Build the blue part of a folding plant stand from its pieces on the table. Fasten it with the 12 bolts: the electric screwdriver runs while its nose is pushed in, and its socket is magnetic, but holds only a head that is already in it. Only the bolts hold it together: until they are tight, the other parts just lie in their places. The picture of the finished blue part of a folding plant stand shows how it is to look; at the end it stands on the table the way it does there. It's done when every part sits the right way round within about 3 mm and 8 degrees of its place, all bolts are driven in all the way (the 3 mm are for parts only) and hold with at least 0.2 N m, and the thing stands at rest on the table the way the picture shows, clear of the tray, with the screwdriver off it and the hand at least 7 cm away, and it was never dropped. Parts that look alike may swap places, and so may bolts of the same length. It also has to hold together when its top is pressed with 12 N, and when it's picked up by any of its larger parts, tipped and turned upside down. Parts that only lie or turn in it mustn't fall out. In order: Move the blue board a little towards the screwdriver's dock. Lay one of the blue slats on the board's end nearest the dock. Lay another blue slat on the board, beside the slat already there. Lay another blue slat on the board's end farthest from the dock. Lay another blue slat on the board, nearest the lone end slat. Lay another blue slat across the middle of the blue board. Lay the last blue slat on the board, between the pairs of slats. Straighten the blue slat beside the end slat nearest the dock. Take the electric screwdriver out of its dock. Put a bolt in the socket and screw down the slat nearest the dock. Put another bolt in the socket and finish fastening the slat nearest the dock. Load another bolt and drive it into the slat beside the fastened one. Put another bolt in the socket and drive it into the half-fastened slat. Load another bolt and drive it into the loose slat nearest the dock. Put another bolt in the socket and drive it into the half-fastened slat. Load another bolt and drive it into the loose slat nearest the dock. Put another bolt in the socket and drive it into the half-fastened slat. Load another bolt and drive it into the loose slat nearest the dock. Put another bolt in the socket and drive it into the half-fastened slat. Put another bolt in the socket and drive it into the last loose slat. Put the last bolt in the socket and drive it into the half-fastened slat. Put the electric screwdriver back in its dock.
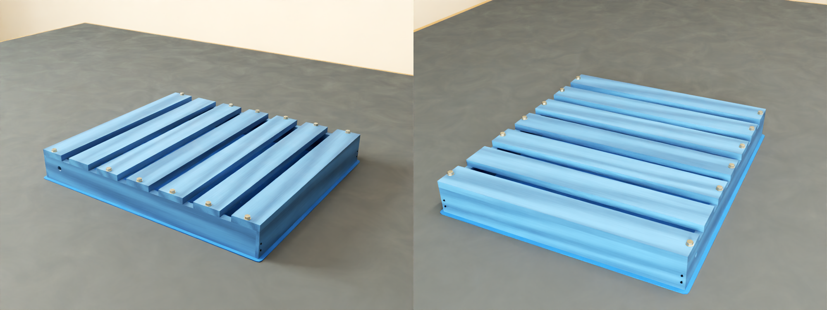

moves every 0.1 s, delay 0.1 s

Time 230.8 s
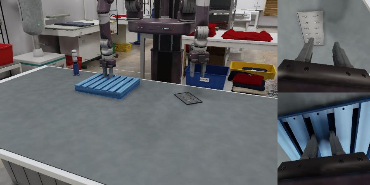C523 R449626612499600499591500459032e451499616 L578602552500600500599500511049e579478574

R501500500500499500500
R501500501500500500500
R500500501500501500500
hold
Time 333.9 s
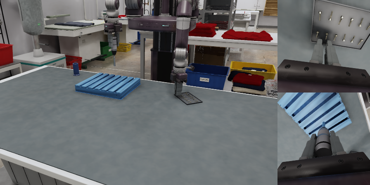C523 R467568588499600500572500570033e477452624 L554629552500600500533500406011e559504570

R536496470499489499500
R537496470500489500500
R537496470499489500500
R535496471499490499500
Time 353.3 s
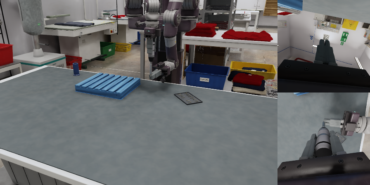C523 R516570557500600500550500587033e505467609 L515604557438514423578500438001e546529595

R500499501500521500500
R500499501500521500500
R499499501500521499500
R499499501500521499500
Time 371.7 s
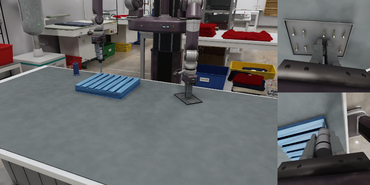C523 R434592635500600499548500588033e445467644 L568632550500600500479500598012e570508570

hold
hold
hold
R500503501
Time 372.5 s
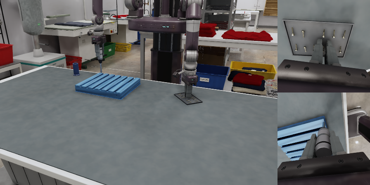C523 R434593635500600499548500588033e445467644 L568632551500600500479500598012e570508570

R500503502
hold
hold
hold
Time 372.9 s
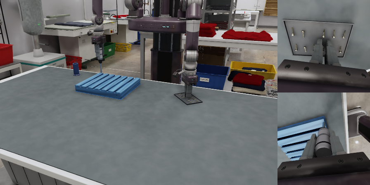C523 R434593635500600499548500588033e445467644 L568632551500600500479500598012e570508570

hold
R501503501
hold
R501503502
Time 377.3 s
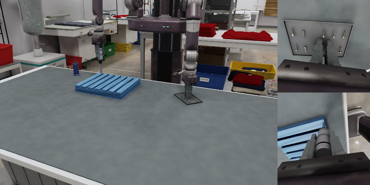C523 R434594636500600499548501588033e444468643 L568632550500600500479500598012e570507570

hold
hold
hold
R501503501
R501502501
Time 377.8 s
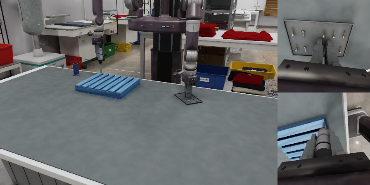C523 R434594636500600499548501588033e444468643 L568632551500600500479500598012e570507570

hold
hold
hold
hold
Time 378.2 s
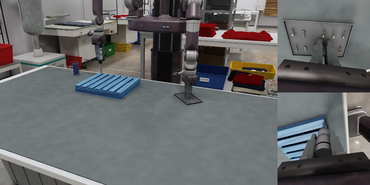C523 R434594636500600499548501588033e444468643 L568632551500600500479500598012e570507570

hold
hold
hold
hold
hold
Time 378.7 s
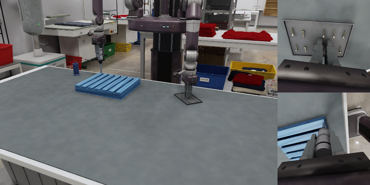C523 R434594636500600499548501588033e444468643 L568632551500600500479500598012e570507570

L500499500500500500488
hold
hold
hold
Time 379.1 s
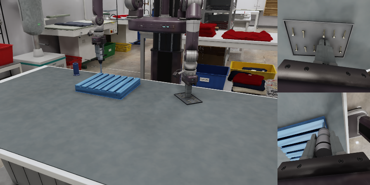C523 R434594636500600499548501588033e444468643 L568632550500600500479500598002e570507570

hold
hold
hold
L500497501
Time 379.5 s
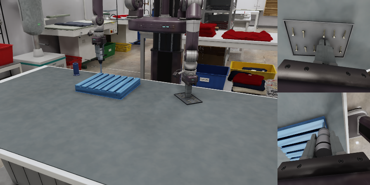C523 R434594636500600499548501588033e444468643 L568632550500600500479500598002e570507570

L500495501
R501501501 L500491501
R501500502 L500486500
R500498502 L500487500
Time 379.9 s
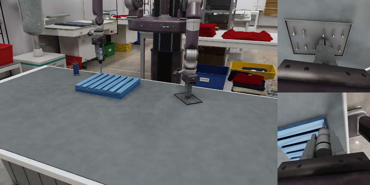C523 R434593635500600499548501588033e445468644 L568629550500600499479501598002e570504570

R500496502 L500491502
R501492502 L500495501
R501487502
R501486501 L501499501
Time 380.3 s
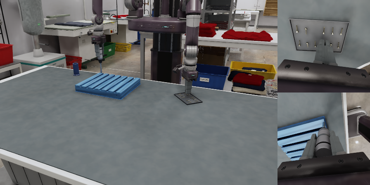C523 R434591636500600499548501588033e446465645 L567626550500600500479500598002e570501571

R501488501
R501490501
R500493501
R500496500
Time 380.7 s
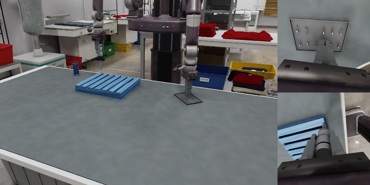C523 R434587636500600499548500588033e448461646 L567626550500600500479500598002e570501571

R500498500
hold
hold
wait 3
R501498501 L500499501500501500500
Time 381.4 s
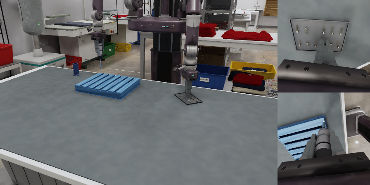C523 R434586636500600499548500588033e448461646 L567626550500600500479500598002e570501571

R501497501 L499499501499503500500
R500495501 L498498501497505500500
R500493501 L495497501495509501500
R502491500 L492497500492513501500
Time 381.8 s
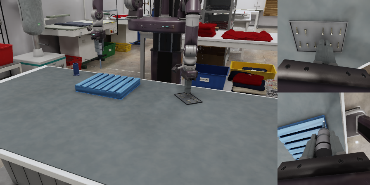C523 R434585636500600499548500588033e448460647 L566625551500600496488504599002e569500571

R505489497 L489496501490516500500e494499520
R508489492500499500500e509492496 L487495501489519500500e496504537
R514488486500498500500 L486494501488520499500e498508546
R516489481499498500500e513492489 L486495502488519499500e499508542
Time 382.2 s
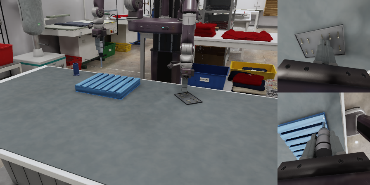C523 R437580632500600500547500589033e454456646 L560623550496598479516521596002e567501586

R516493483500498499500 L490498505491515499500
R514495485500498499500 L493498503493511499500e498501510
R513496486499498500500e510499493 L494500502494509499500
R512496486 L494498502494509499500e495498499
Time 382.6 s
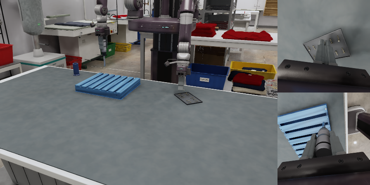C523 R443578624500600499544501590033e458454641 L556622550492595469534532588002e567503594

R518494482500498500500e515499492 L491496503492513498500e494496498
R525491474500497500500 L486494502488518497500e492497498
R529490469500496499500 L484495503485521497500e490499497
R530490467499496499500e523499488 L483494502484521497500e490501494
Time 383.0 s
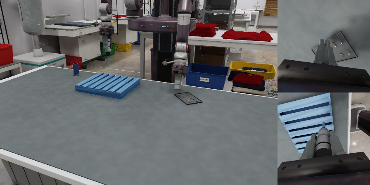C523 R453575614500600500540500592033e466452635 L551620551487589455557544570002e563502593

R530492465499496500500 L483494502484521496500e490504494
R530491467499496499500 L483492503483521496500e490505495
R530490467499496499500e520501490 L482491502483521496500e490508495
R530491467499496499500 L482493503483520495500e490511497
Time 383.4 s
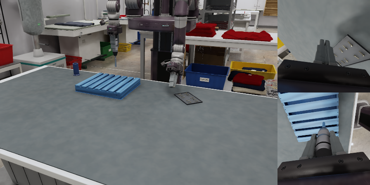C523 R466572598500600500534500594033e476453630 L543617552475576440577552535002e559504591

R529490467500497499500 L483493503482519495500e490513499
R529490466500497500500 L483492503481518495500
R529491466499496500500 L482492503481517494500e492516503
R529491466499496499500 L482492504481516494500
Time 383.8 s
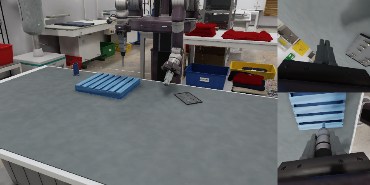C523 R479568583499600500529500596033e485455625 L535613553464561430587549497002e555509591

R530491466499496499500 L482492504481515494500
R531490467499496499500 L482492504480515494500e493519501
R532492470499494500500e517509485 L483492505480514494500
R535494474499492500500 L483491505479513494500
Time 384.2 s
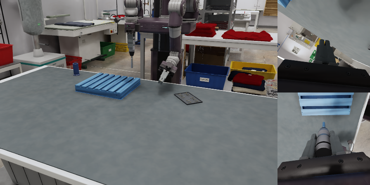C523 R493565569499600500522500598033e492459619 L527610554452543423587535465002e551517593

R539496477499490499500 L483491505479512494500
R542500482500488499500 L483492506479511494500
R540502486499487500500 L484492506480510495500
R535504490499488500500 L487493504483508496500
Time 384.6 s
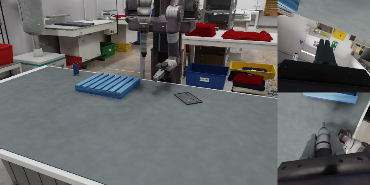C523 R510565560499600500505500600033e502464614 L519606556442523422581512443002e550525597

R527505494500491499500 L490494503487505497500
R518505497499494499500 L493496503492503498500
R509504499499496499500 L496498502496502499500
R503502500
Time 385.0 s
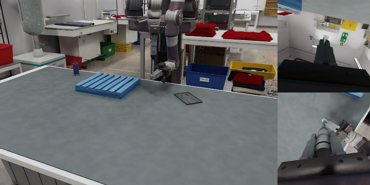C523 R519568558500600500494500600033e506468612 L516605557438514423578501437002e549529598

R500500501
hold
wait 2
R500499501
hold
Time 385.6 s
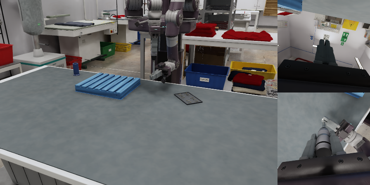C523 R519568557500600499494501600033e506469612 L516605557438514423578501437002e549529598

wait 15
R499498501
R497499501
R495500500
R493502500
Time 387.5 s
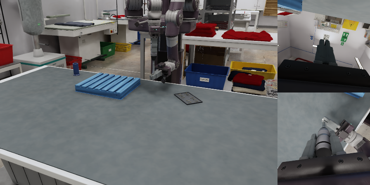C523 R518568557500600499494501600033e506469612 L516605557438514423578501437002e549529598

R493502500
R495502501
L500498501
R499500501
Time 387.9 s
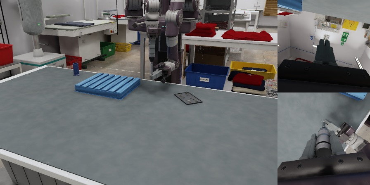C523 R516570557500600499494501600033e505470611 L516605557438514423578501437002e549529598

R500500501
hold
hold
L499498502499500500500
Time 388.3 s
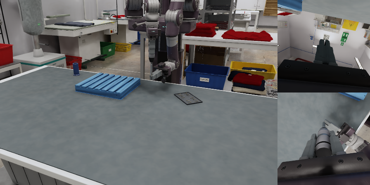C523 R516570557500600500494500600033e505470611 L516605557438514423578501437002e549529598

hold
R500500501 L500498501
R500500501
hold
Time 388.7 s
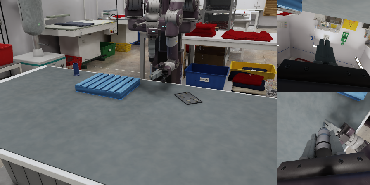C523 R516570557500600500494500600033e505470611 L516605557438514423578500437002e549529598

R500500501499501500500
R500499501499508500500
R500499501500517500500
R500499501500521500500
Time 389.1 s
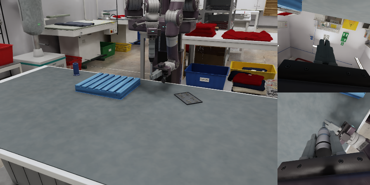C523 R516570557500600500508500600033e505470611 L516605557438514423578500437001e549529598

R500498501499521500500
R500498501499521500500
R500498501500521500500
R500498501500521500500
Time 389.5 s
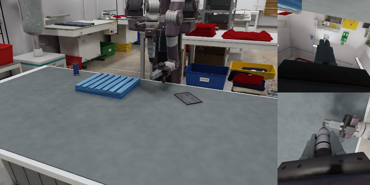C523 R516570557499600500540500592033e505470611 L516605557438513423578500437002e549529598

R500498502499521500500
R500498502499521500500
R500498501500521499500
R499498501500521499500
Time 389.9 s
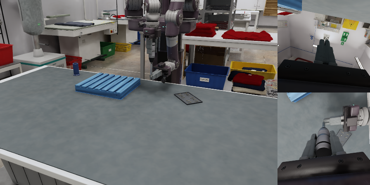C523 R516570557500600500567500574033e505470611 L516605557438513423578500437001e549529598

R499498501499521500500
R500498502499521500500
R500498502500521500500
R500498502500521500500
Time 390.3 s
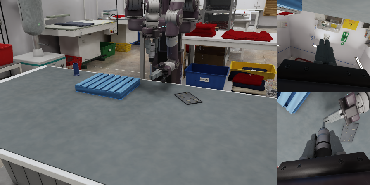C523 R516570557500600499588501548033e505470611 L516605557438513423578500437001e549529598

R500498501500519500500
R500498501500507500500
R500498502500495500500
R500498502500493500500
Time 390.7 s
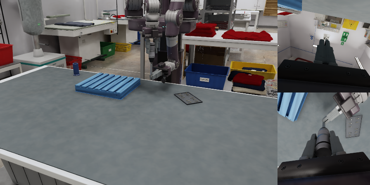C523 R516570557500600499593501537033e505470611 L516605557438513423578500437002e549529598

hold
hold
hold
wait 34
L500500501500500500514
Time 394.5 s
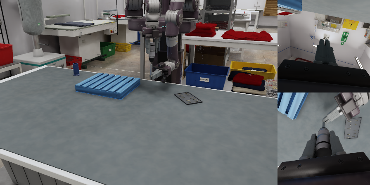C523 R516570557499600499592501539033e505470611 L516605557438513423578500437002e549529598

L500500501500500500510
hold
hold
hold
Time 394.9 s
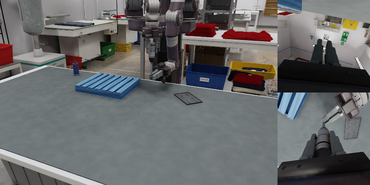C523 R516570557500600500592501539033e505470611 L516605557438513423578500437012e549529598

Le496500494
Le491501488
L499499501e489502485
Re500499498 Le489503484
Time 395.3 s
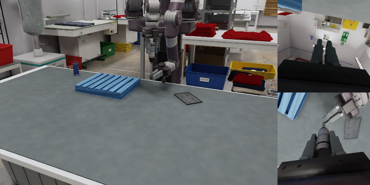C523 R516570557499600500592501539033e505471612 L516605557438514423578500437012e546529593

Le490504485
Le491505486
Re500499498 L501499502
R500496501 L501498502
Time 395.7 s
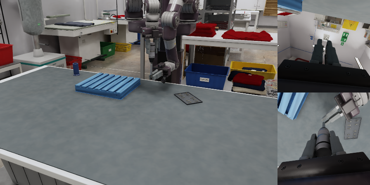C523 R516570557499600500592500540033e505470611 L516605557438514423578500437012e543531588

R500495501 L501499504
R500494502 L503499506
R498490501 L505498506500500499500
R496489502500499500500 L507499506501500498500
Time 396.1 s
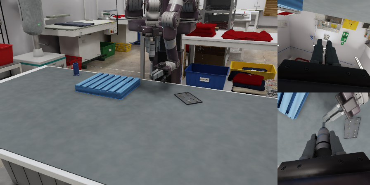C523 R516568557500600500592501540033e505468612 L517605558438514423578500437012e544531589

R491489504500496500500 L509501504501499495500
R484490506500492500500 L511502501502498490500
R475491509500489500500 L513504497503498486500
R465492511501486500500 L514506492504499482500
